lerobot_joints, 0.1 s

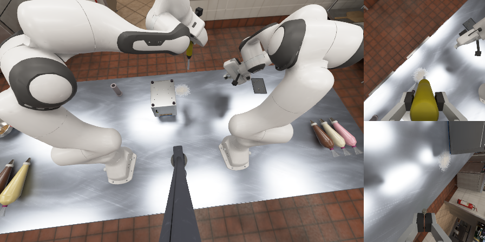R joints -15 9 1 142 62 51 -45, 510 -383 140, 16 67 -73, 29 67 68, 2. L joints -11 11 60 107 -15 41 10, 531 -119 422, 32 -32 -89, -71 -71 0, 32. Camera -102 -6 889, 39 -4 -92, -11 -99 0
{"right_j1.pos": -15.4, "right_j2.pos": 8.8, "right_j3.pos": 0.5, "right_j4.pos": 142.3, "right_j5.pos": 62.0, "right_j6.pos": 51.0, "right_j7.pos": -44.5, "right_grip.pos": 2, "left_j1.pos": -11.3, "left_j2.pos": 10.8, "left_j3.pos": 60.0, "left_j4.pos": 106.9, "left_j5.pos": -15.2, "left_j6.pos": 41.3, "left_j7.pos": 10.0, "left_grip.pos": 40}

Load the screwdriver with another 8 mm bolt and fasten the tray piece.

{"right_j1.pos": -13.9, "right_j2.pos": 7.2, "right_j3.pos": 2.3, "right_j4.pos": 143.9, "right_j5.pos": 69.1, "right_j6.pos": 54.2, "right_j7.pos": -31.5, "right_grip.pos": 0, "left_j1.pos": -10.6, "left_j2.pos": 11.2, "left_j3.pos": 59.8, "left_j4.pos": 106.7, "left_j5.pos": -15.9, "left_j6.pos": 41.3, "left_j7.pos": 10.7, "left_grip.pos": 0}
